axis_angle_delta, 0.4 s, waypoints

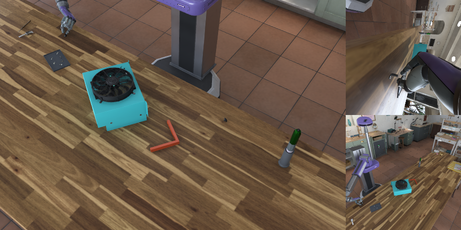R 527 -426 35, 76 14 -63, -17 98 1, 0, tips 15 35 122, 16 61 122, 6 36 87, -9 31 78, -18 32 70. Base. Camera 1531 1063 1344, -51 -37 -77, -59 81 0

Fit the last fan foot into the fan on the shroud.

position: -0.1 -0.2 -0.8; rotation: 0.02 0.25 -0.97 4.6; thumb: 0.0 0.0 0.0; index: 0.0 0.0 0.0; middle: 0.0 0.0 0.0; ring: 0.0 0.0 0.0; little: 0.0 0.0 0.1
base: 0.0 -0.1 0.0
